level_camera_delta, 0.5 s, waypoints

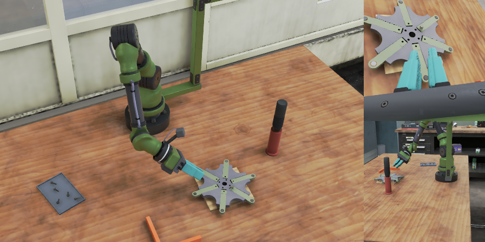R 82 1198 1054, 83 55 -14, 15 -46 -87, 16. Camera 1290, 2 68 74, 100 -3 0

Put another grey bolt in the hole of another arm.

R390495504455457534500
